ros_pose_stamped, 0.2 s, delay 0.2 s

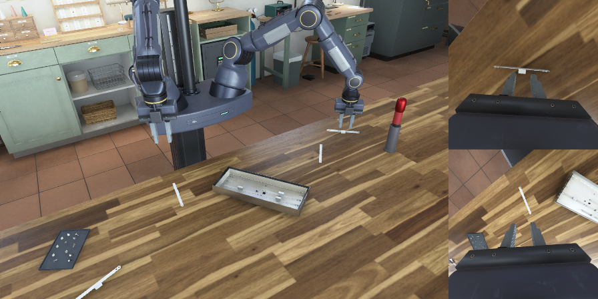R 395 -274 240, 0 0 -100, 46 89 1, 30. L 400 539 44, -8 6 -99, 69 72 -1, 30. Base. Camera 1277 -508 742, -76 38 -53, 48 87 -6
right_pose: {position: {x: 0.3952, y: -0.2740, z: 0.2399}, orientation: {x: 0.235, y: 0.972, z: 0.003, w: 0.001}}
right_gripper: {position: 0.0304}
left_pose: {position: {x: 0.4000, y: 0.5390, z: 0.0438}, orientation: {x: -0.371, y: -0.927, z: -0.015, w: 0.048}}
left_gripper: {position: 0.0304}
base: {forward: 0.0000, left: 0.0000, turn_left: 0.000}

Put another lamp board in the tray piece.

right_pose: {position: {x: 0.3464, y: -0.3303, z: 0.2705}, orientation: {x: 0.180, y: 0.984, z: -0.002, w: -0.002}}
left_pose: {position: {x: 0.4004, y: 0.5387, z: 0.0445}, orientation: {x: -0.373, y: -0.927, z: -0.017, w: 0.047}}
